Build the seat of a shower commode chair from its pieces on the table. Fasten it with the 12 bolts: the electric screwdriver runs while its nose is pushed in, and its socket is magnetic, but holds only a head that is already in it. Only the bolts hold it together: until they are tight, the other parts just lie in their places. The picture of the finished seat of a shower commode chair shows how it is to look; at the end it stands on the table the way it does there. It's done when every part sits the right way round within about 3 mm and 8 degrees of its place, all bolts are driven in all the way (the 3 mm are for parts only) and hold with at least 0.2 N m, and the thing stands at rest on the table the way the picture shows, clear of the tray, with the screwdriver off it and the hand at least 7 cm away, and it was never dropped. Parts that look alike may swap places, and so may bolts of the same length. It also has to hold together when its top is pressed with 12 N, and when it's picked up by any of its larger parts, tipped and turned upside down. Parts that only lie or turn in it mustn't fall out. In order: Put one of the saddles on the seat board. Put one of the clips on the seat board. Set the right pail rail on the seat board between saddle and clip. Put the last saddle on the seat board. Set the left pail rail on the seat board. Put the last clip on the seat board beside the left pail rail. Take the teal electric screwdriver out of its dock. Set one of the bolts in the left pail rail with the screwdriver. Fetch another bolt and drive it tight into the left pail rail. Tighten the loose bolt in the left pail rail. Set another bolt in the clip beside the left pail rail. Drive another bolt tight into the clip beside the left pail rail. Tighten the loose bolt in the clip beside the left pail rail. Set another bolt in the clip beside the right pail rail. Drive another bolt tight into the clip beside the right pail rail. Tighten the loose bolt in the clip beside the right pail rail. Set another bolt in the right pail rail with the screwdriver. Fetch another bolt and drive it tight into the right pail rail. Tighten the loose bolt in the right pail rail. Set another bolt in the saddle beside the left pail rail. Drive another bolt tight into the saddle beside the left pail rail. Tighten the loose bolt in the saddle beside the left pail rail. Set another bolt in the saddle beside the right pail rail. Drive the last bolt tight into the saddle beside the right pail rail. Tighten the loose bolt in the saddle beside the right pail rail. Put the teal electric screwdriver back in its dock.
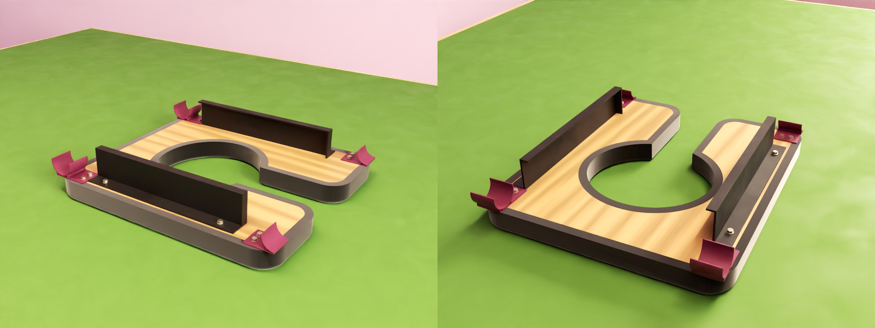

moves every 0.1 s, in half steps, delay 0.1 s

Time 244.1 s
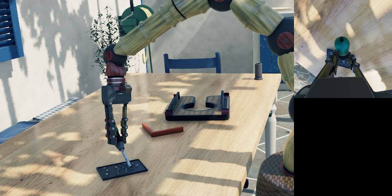C515 R462626594495597476583517552030e555512577

R504500498501500499500
R503498497505506491500
R503496494511514480500
R501496493516520471500
R501496493517522467500
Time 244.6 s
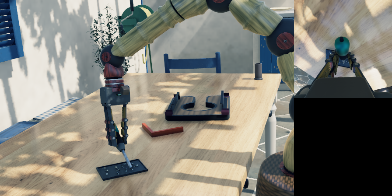C515 R463626593501598480587509549030e552513576

R501496493517524467500
R504496493517524467500
R505496491513520474500
R505496494508512486500
R507496496500500503500
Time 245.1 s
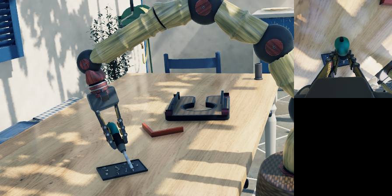C515 R463627590528596491593476528030e539521573

R508496497491486519500
R510496498485478530500
R508496497483476533500
R507496496485478530500
R505496494489482523500
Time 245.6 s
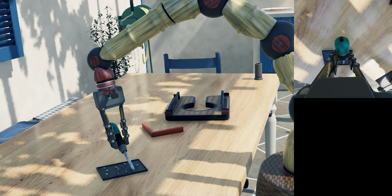C515 R464627589509598484590498543030e551513574

R505496494492488514500
R506496497496494507500
R506494497
R505492494
R505490494
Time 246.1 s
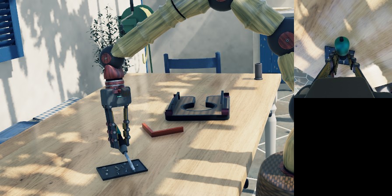C515 R465626588501598481586509549030e554511573

R505488494
hold
R504492496
hold
R501492501
